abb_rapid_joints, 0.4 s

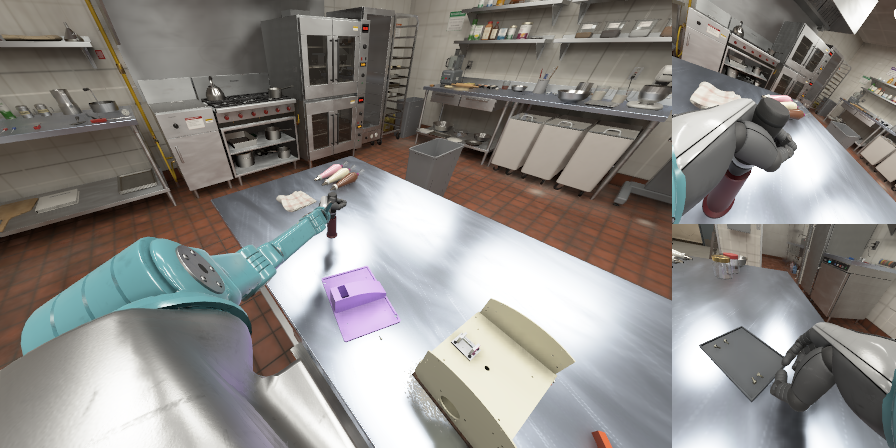R joints 73 50 -113 105 41 -99 -158, 405 -402 35, 44 -24 -87, -49 -87 0, 2, tips 17 35 106, 18 60 108, 7 43 74. L joints 26 39 2 54 -17 -11 133, 614 631 138, 94 -11 -31, -12 -99 0, 0, tips 14 -42 121, 21 -45 124, 6 -47 123. Torso joints 320. Base. Head 51 38. Camera 118 67 627, 49 61 -62, 78 -63 0
T_ROB_R: MoveAbsJ [73.0,50.1,-113.3,105.5,40.9,-99.1,-158.1], vmax, fine, tool0;
T_ROB_R: g_MoveTo 1.9;
T_ROB_R: Set_thumb [17.4,34.6,106.0];
T_ROB_R: Set_index [18.1,59.8,108.0];
T_ROB_R: Set_middle [6.6,43.3,74.1];
T_ROB_L: MoveAbsJ [26.4,38.6,1.8,54.4,-16.7,-10.8,132.8], vmax, fine, tool0;
T_ROB_L: g_MoveTo 0.0;
T_ROB_L: Set_thumb [13.5,-42.3,120.6];
T_ROB_L: Set_index [21.1,-45.1,123.6];
T_ROB_L: Set_middle [5.8,-47.1,122.9];
Set_torso [319.5];
Set_base [0.0,0.0,0.0];
Set_head [51.0,38.3];

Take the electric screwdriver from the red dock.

T_ROB_R: g_MoveTo 1.8;
T_ROB_R: Set_thumb [17.2,34.6,106.9];
T_ROB_R: Set_index [18.1,59.8,107.9];
T_ROB_R: Set_middle [6.6,43.3,74.2];
T_ROB_L: MoveAbsJ [23.8,41.0,2.5,61.7,-14.1,-14.4,132.7], vmax, fine, tool0;
T_ROB_L: g_MoveTo 0.4;
T_ROB_L: Set_thumb [20.2,-69.8,106.3];
T_ROB_L: Set_index [17.1,-18.1,105.6];
T_ROB_L: Set_middle [5.0,-38.3,117.4];
Set_base [0.0,0.2,0.0];
